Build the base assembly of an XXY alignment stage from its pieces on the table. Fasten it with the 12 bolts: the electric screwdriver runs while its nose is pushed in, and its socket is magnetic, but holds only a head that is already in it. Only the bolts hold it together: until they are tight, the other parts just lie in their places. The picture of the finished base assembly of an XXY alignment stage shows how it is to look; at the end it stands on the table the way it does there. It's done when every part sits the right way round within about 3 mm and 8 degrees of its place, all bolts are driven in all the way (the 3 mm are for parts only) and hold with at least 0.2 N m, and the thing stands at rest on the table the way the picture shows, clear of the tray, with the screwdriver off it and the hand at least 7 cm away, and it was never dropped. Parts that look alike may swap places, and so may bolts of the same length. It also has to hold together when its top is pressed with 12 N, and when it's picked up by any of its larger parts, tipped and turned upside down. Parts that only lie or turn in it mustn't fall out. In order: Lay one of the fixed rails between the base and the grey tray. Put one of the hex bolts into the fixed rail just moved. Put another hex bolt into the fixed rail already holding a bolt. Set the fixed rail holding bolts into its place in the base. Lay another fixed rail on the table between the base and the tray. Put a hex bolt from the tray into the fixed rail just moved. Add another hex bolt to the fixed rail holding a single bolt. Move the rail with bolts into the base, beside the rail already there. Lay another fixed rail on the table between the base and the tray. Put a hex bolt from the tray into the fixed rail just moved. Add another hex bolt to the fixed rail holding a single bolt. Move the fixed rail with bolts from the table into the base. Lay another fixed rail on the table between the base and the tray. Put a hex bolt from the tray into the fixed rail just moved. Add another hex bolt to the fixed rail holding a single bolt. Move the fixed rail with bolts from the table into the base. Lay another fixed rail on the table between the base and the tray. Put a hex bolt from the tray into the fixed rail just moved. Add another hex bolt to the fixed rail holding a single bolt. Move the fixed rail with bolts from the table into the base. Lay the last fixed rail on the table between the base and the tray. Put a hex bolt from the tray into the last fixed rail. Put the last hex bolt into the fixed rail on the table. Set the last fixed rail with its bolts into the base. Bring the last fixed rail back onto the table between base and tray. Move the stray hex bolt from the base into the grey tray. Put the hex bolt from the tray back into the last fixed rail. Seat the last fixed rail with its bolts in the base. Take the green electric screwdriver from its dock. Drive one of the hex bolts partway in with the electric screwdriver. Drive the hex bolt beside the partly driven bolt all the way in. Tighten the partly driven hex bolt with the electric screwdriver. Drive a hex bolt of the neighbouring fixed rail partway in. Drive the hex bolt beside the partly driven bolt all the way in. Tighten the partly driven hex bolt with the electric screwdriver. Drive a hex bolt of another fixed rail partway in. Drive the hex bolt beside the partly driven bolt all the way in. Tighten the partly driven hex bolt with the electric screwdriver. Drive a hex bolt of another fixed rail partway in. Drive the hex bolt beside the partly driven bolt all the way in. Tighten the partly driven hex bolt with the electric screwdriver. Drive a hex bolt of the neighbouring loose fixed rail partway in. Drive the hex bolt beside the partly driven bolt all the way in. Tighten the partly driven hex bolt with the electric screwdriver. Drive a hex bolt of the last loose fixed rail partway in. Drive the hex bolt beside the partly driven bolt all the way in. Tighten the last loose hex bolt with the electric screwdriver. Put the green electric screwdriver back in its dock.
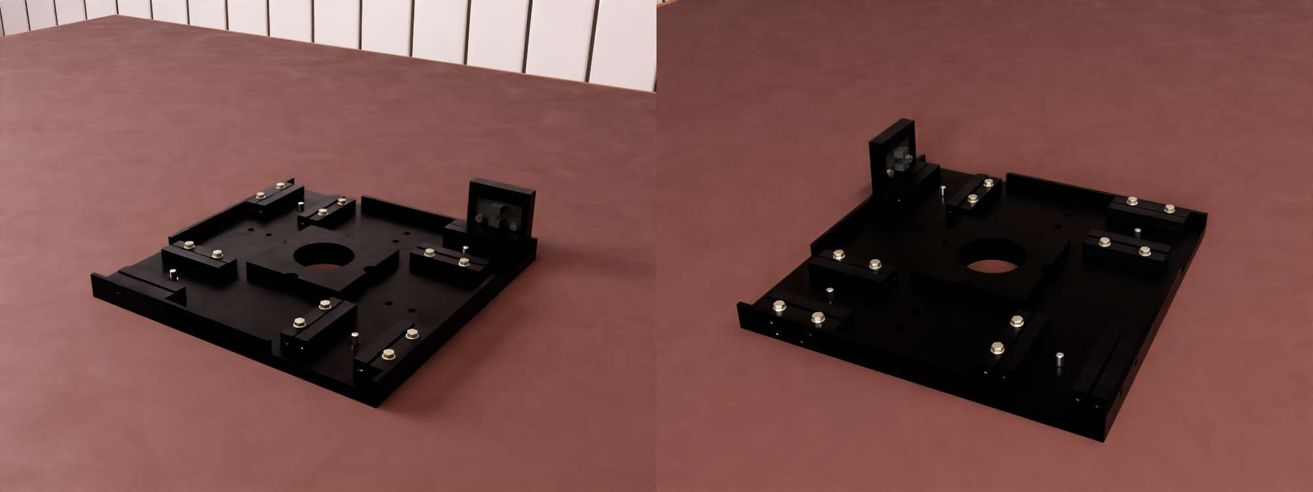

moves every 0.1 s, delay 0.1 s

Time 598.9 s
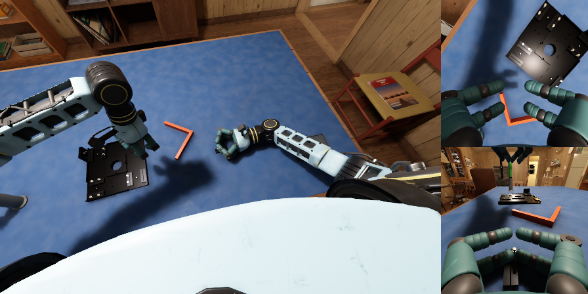C564 R493650325404513477476500597007t519488609i519511609m481512609r481489609e588608281 L439619307488598484420500560026t519521609i519479609m481478609r481521609e388568267

Ri500502500r500495501
hold
Rr500498500
hold
Rr500500499
